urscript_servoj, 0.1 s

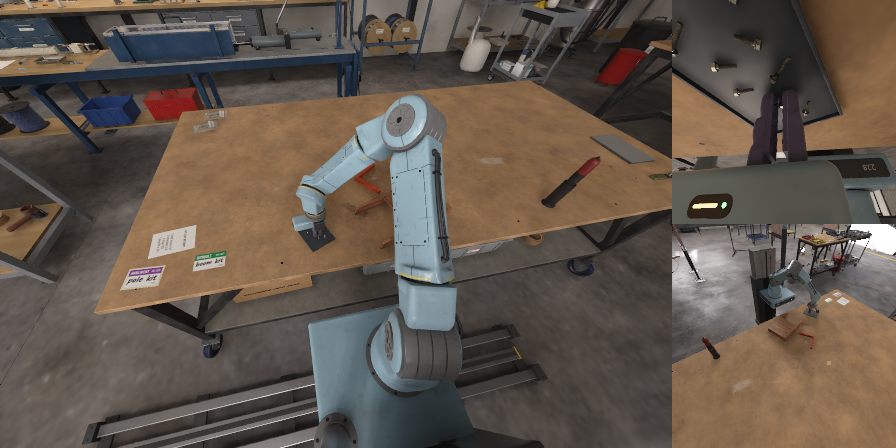R joints 15 51 46 115 -67 50 -133, 484 142 16, -7 0 -100, 11 -99 0, 6. Torso joints 455. Base. Camera 13 170 675, 60 -12 -79, -20 -98 0
servoj([0.2544, 0.8943, 0.7994, 2.0098, -1.1614, 0.8653, -2.3286])
rq_move(234)
set_torso([0.455])
set_base([0.000, 0.000, 0.0000])

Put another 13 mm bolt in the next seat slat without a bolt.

servoj([0.2601, 0.8811, 0.8064, 2.0127, -1.1541, 0.8706, -2.3318])
rq_move(255)
